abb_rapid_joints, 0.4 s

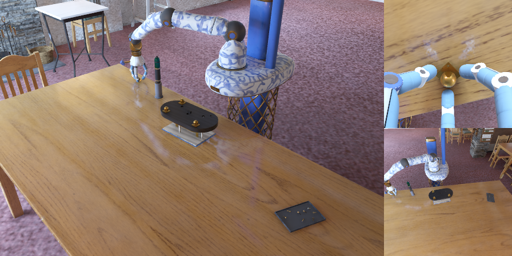R joints 60 77 -28 56 34 54 52, 245 -575 23, 0 0 -100, -76 -64 0, 36, tips 0 -26 147, 23 13 146, -23 13 147. Torso joints 596. Base. Camera 1389 1077 933, -58 -60 -54, -72 70 0
MoveAbsJ [59.6,77.0,-27.6,55.9,33.9,54.2,52.0], vmax, fine, tool0;
g_MoveTo 35.9;
Set_thumb [0.0,-25.7,146.8];
Set_index [22.6,12.7,146.3];
Set_middle [-22.9,12.9,147.0];
Set_torso [595.9];
Set_base [0.0,0.0,0.0];

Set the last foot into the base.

MoveAbsJ [59.6,77.0,-27.6,55.8,33.9,54.3,52.1], vmax, fine, tool0;
g_MoveTo 25.7;
Set_thumb [0.0,-20.7,146.8];
Set_index [18.6,10.7,146.3];
Set_middle [-17.9,9.9,147.0];
Set_base [0.0,-0.1,0.0];
